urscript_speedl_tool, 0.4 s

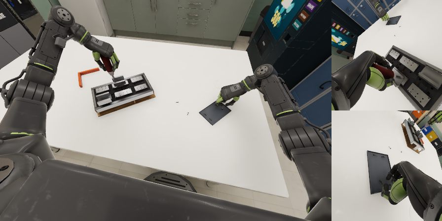R 307 539 399, 0 100 1, -100 0 -2, 4, tips 18 33 106, 18 61 108, 6 44 74, -10 40 66, -21 39 60. L -266 383 507, -2 100 2, -100 -2 -5, 25, tips 17 -22 124, 23 -61 125, 7 -62 125, -10 -43 56, -22 -42 51. Base. Head 12 56. Camera 560, 0 83 56, 100 0 0

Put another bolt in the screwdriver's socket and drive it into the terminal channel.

speedl(in_tool([0.008, 0.002, 0.017, 0.02, 0.01, 0.03]), a=5) # right
rq_move(245) # right
set_thumb([0.000, 0.000, 0.000]) # right
set_index([0.000, 0.000, 0.000]) # right
set_middle([0.000, 0.000, 0.000]) # right
set_ring([0.000, 0.000, 0.000]) # right
set_little([0.000, 0.000, 0.000]) # right
speedl(in_tool([0.000, 0.000, 0.000, 0.00, 0.00, 0.00]), a=5) # left
rq_move(230) # left
set_thumb([-0.003, 0.001, -0.001]) # left
set_index([0.000, 0.000, 0.000]) # left
set_middle([0.000, 0.000, 0.000]) # left
set_ring([0.000, 0.000, 0.000]) # left
set_little([0.000, 0.000, 0.000]) # left
set_base([0.000, 0.000, 0.000])
set_head([0.00, 0.00])
